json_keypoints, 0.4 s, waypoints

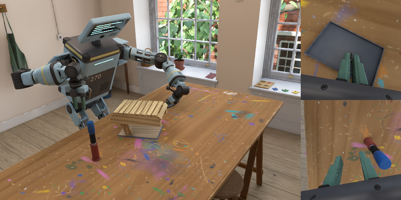R 424 -428 280, 0 0 -100, 91 41 0, 35. L 463 292 19, -71 -1 -71, -2 100 0, 6. Base. Camera 1550 -1178 868, -59 70 -40, 78 63 -6
{"right": {"points": [424.0, -428.3, 399.6, 398.8, -439.4, 279.6, 448.9, -416.7, 279.6]}, "left": {"points": [547.5, 293.3, 103.5, 462.5, 304.8, 18.6, 463.1, 278.7, 18.6]}, "base": [0.0, 0.0, 0.000]}

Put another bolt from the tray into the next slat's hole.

{"right": {"points": [424.2, -428.1, 399.6, 398.9, -439.2, 279.6, 449.1, -416.6, 279.6]}, "left": {"points": [546.7, 294.0, 112.4, 462.5, 301.7, 26.6, 463.1, 281.7, 26.6]}, "base": [0.5, 0.5, 0.000]}
